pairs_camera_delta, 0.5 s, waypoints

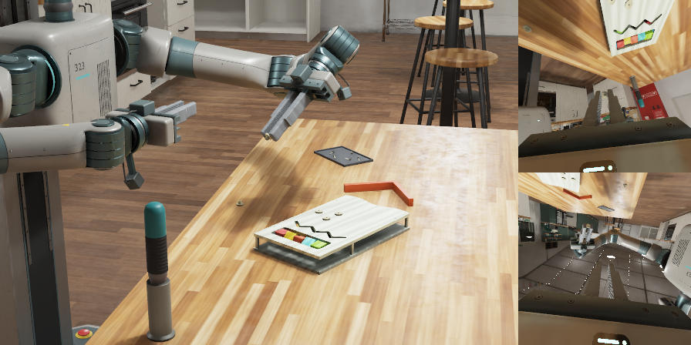R -142 -121 1645, 45 -29 84, -89 -13 43, 16. L 26 -83 1807, -58 75 -32, 64 17 -75, 16. Base. Camera 720, -1 -95 -32

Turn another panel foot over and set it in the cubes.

R: position x=-5 y=+2 z=-9 rotation rx=-0.1 ry=-0.3 rz=-0.1 | L: position x=+38 y=+80 z=-22 rotation rx=+23.7 ry=+23.9 rz=-16.7 grip=-16 | base forward=+0 left=+0 turn_left=+0.0
